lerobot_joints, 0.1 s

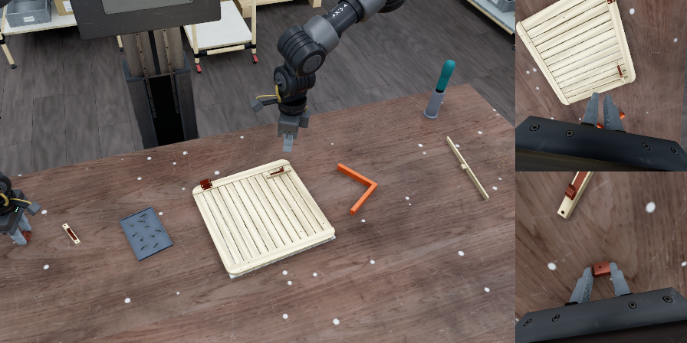R joints 67 57 -123 95 -38 -16 -131, 368 -445 18, 0 0 -100, 96 -26 0, 31. L joints 92 39 -117 119 -66 -11 -131, 429 266 203, 1 -1 -100, -88 47 -1, 11. Torso joints 863. Base. Camera 1188 -60 1007, -64 21 -74, 30 95 1
{"right_j1.pos": 67.2, "right_j2.pos": 57.1, "right_j3.pos": -123.5, "right_j4.pos": 95.4, "right_j5.pos": -37.8, "right_j6.pos": -16.4, "right_j7.pos": -130.5, "right_grip.pos": 29, "left_j1.pos": 91.7, "left_j2.pos": 39.2, "left_j3.pos": -116.7, "left_j4.pos": 118.9, "left_j5.pos": -66.0, "left_j6.pos": -11.2, "left_j7.pos": -131.2, "left_grip.pos": 10, "t1.pos": 863.2, "forward.pos": 0.0, "left.pos": 0.0, "turn_left.pos": 0.0}

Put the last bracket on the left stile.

{"right_j1.pos": 70.2, "right_j2.pos": 59.3, "right_j3.pos": -123.0, "right_j4.pos": 99.5, "right_j5.pos": -40.7, "right_j6.pos": -16.8, "right_j7.pos": -129.9, "right_grip.pos": 0, "left_j1.pos": 90.8, "left_j2.pos": 38.4, "left_j3.pos": -115.0, "left_j4.pos": 118.0, "left_j5.pos": -64.7, "left_j6.pos": -10.3, "left_j7.pos": -126.9, "left_grip.pos": 10, "t1.pos": 863.3, "forward.pos": 0.0, "left.pos": 0.0, "turn_left.pos": 0.0}
